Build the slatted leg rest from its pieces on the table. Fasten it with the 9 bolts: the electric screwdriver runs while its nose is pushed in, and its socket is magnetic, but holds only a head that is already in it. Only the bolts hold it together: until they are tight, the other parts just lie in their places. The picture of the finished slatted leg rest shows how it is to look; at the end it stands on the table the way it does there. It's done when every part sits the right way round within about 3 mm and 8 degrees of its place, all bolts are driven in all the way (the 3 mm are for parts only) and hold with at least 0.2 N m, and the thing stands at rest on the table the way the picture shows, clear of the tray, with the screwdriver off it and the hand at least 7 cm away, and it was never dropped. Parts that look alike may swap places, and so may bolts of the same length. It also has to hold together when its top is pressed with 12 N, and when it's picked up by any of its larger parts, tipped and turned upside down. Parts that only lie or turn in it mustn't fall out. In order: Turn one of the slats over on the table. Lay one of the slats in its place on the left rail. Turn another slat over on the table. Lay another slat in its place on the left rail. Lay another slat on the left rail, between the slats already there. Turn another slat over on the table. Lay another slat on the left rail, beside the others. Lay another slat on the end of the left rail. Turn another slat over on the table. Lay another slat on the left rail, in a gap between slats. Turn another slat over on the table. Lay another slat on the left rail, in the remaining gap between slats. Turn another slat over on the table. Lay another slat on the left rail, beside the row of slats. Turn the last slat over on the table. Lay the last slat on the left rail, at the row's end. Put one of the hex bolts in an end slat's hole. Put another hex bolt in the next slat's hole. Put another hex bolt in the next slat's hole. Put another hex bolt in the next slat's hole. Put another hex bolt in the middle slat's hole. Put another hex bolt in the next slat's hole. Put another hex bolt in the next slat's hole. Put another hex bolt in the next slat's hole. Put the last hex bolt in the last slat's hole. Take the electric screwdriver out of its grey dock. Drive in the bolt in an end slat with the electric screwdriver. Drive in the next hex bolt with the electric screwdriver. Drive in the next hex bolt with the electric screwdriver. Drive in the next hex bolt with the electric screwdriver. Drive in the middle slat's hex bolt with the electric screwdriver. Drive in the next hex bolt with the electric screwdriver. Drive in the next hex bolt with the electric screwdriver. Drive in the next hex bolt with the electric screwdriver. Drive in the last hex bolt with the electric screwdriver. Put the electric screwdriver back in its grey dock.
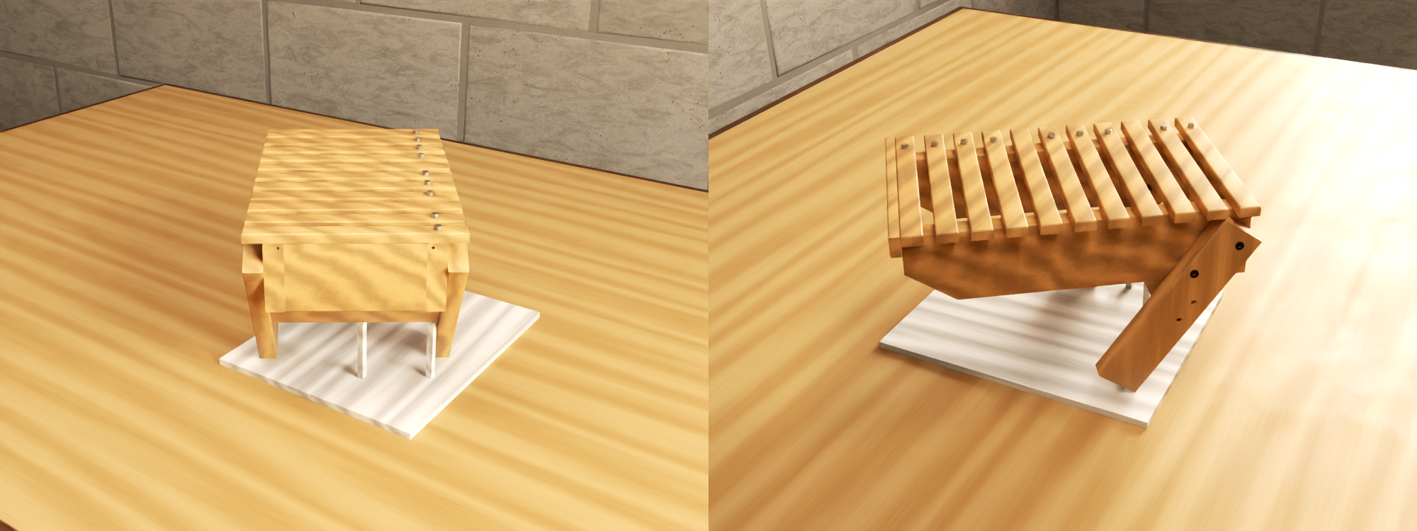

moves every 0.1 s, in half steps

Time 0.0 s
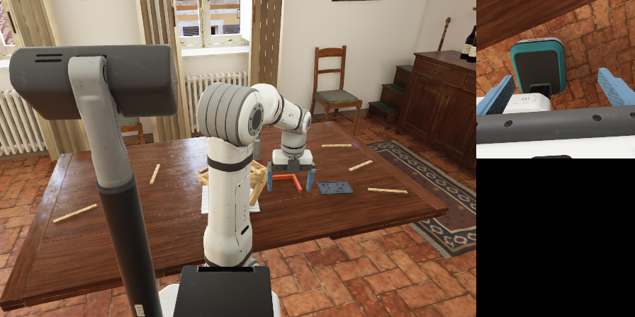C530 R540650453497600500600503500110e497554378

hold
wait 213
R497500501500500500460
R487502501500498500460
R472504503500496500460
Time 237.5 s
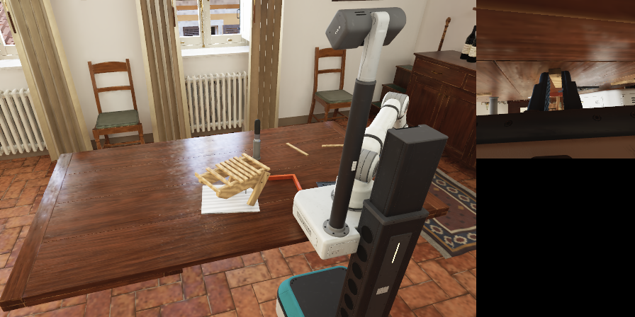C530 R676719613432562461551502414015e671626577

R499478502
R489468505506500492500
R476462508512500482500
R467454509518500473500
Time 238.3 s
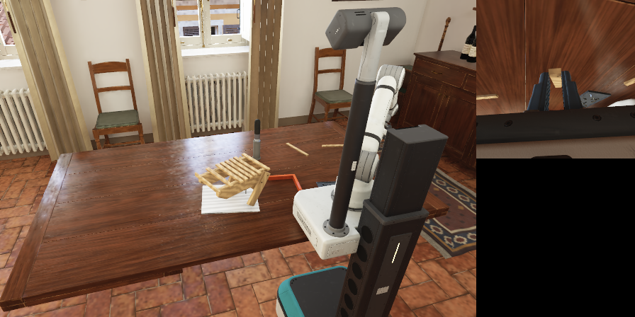C530 R666701616456587477552503414015e655594569

R467452514519500469500
R467456514519500469500
R467456514520500467500
R468458515520500467500
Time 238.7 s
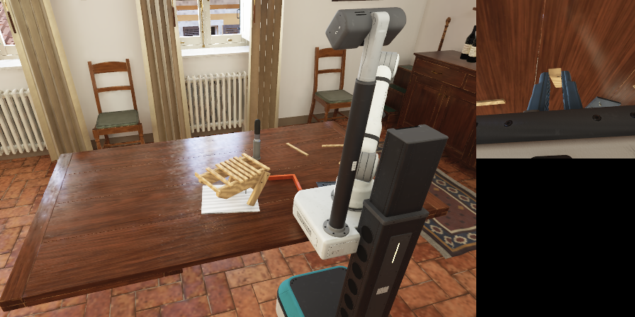C530 R659692619478597490552503415015e642579560

R471462514520500467500
R471464514519500469500
R468466515519500469500
R467468514520500467500
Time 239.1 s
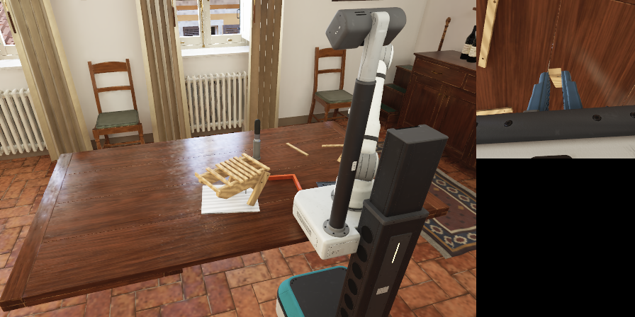C530 R653685622501600504553503415015e630569551

R469472510520500467500
R469478510519500469500
R469484513517500471500
R469488513517500471500
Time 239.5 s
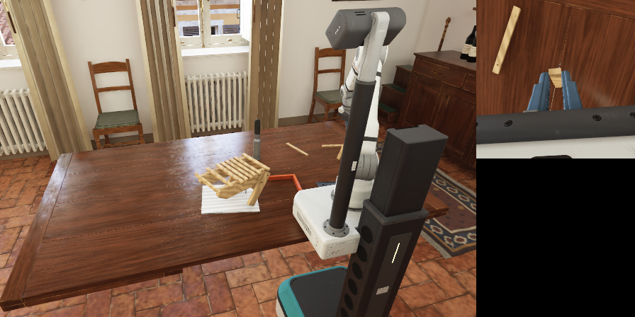C530 R646680625523596517554502416015e621565545

R471490511518500473500
R473492511517500475500
R476494510516500477500
R477496509514500476500
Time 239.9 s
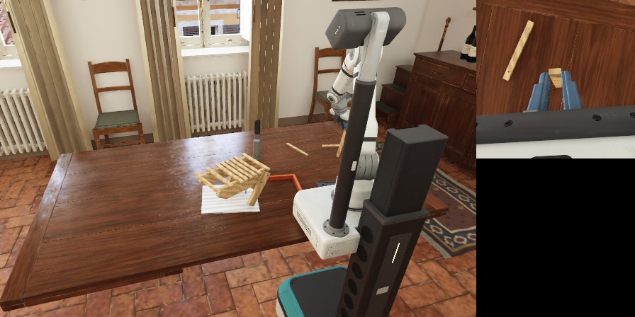C530 R641679627540587528554502416015e615563543

R474498509515500474500
R473502511516500472500
R472504510516500472500
R464512503516500472500
